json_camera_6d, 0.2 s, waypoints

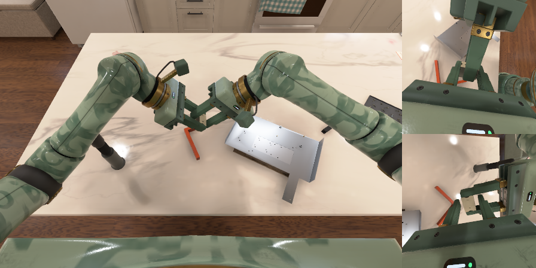R 2 -39 483, -71 38 59, -70 -38 -61, 41. L -2 -37 486, 71 37 60, 1 85 -53, 36. Base. Head 0 58. Camera 601, 0 -53 -85
{"right": {"position": [0.002, -0.039, 0.483], "rotation": [0.007, 0.846, -0.532, -0.702, -0.375, -0.606], "gripper": 0.041}, "left": {"position": [-0.002, -0.037, 0.486], "rotation": [0.703, -0.382, -0.600, 0.005, 0.846, -0.533], "gripper": 0.036}, "base": [0.000, 0.000, 0.000], "head": [0.001, 1.011]}

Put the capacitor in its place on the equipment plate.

{"right": {"position": [0.000, -0.039, 0.485], "rotation": [0.006, 0.847, -0.532, -0.701, -0.375, -0.606], "gripper": 0.041}, "left": {"position": [-0.002, -0.037, 0.486], "rotation": [0.703, -0.382, -0.600, 0.005, 0.846, -0.533], "gripper": 0.026}, "base": [0.000, 0.000, 0.000], "head": [0.001, 1.011]}
